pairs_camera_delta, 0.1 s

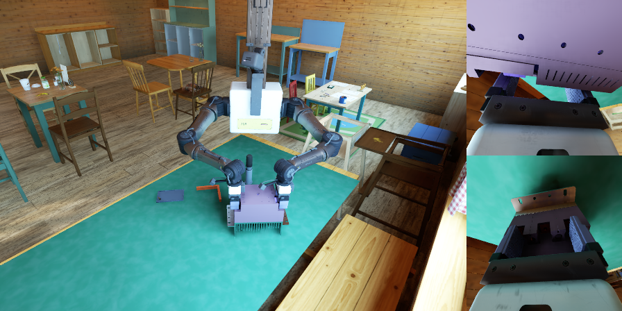R 4 208 1299, -1 85 53, -4 -53 85, 82. L 226 206 1307, 0 85 53, -4 -53 85, 82. Base. Camera 1024, 0 -85 -53

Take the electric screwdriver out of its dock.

R: position x=-6 y=-15 z=-10 rotation rx=+0.1 ry=+0.0 rz=+0.1 | L: position x=+5 y=-16 z=-10 rotation rx=+0.1 ry=+0.0 rz=+0.0 | base forward=+0 left=+0 turn_left=+0.0
